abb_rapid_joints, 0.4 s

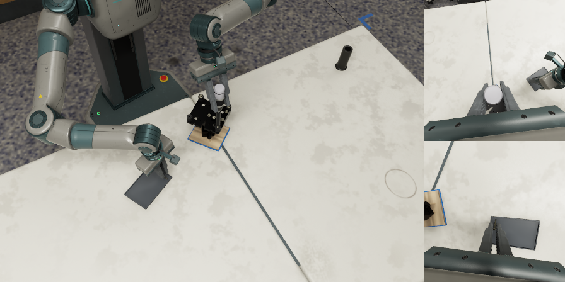R joints 73 38 -67 87 -98 97 -149, 669 -237 800, -3 12 -99, 26 -96 -12, 10. L joints 103 12 -80 84 -97 96 -114, 692 -17 1040, 34 -3 -94, -9 -100 0, 33. Torso joints 577. Base. Camera 1322 -527 2128, -42 32 -85, 59 81 1
T_ROB_R: MoveAbsJ [73.4,38.1,-67.4,87.2,-98.1,97.2,-149.0], vmax, fine, tool0;
T_ROB_R: g_MoveTo 9.7;
T_ROB_L: MoveAbsJ [103.5,12.1,-79.5,84.3,-96.9,96.5,-113.9], vmax, fine, tool0;
T_ROB_L: g_MoveTo 32.8;
Set_torso [577.0];
Set_base [0.0,0.0,0.0];

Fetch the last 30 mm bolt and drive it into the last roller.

T_ROB_R: g_MoveTo 9.9;
T_ROB_L: MoveAbsJ [102.6,12.4,-80.0,85.2,-97.5,95.8,-113.3], vmax, fine, tool0;
T_ROB_L: g_MoveTo 17.7;
